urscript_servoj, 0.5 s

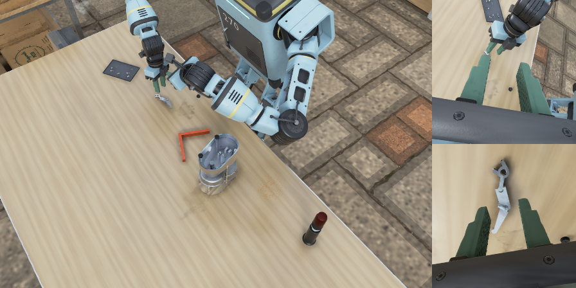R joints 105 41 -123 116 -109 52 145, 389 -168 76, 5 14 -99, -90 -42 -11, 34. L joints 83 43 -55 113 107 -64 -12, 428 50 375, -3 -82 -57, -96 -14 25, 32. Torso joints 480. Base. Camera 878 887 1327, -33 -44 -83, -80 60 0
servoj([1.8316, 0.7132, -2.1391, 2.0173, -1.8955, 0.9126, 2.5374]) # right
rq_move(175) # right
servoj([1.4491, 0.7476, -0.9583, 1.9724, 1.8740, -1.1240, -0.2059]) # left
rq_move(180) # left
set_torso([0.480])
set_base([0.000, 0.000, 0.0000])

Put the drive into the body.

servoj([1.7944, 0.6888, -2.1411, 1.9837, -1.9311, 0.9001, 2.5502]) # right
servoj([1.4483, 0.7476, -0.9584, 1.9713, 1.8745, -1.1241, -0.2071]) # left
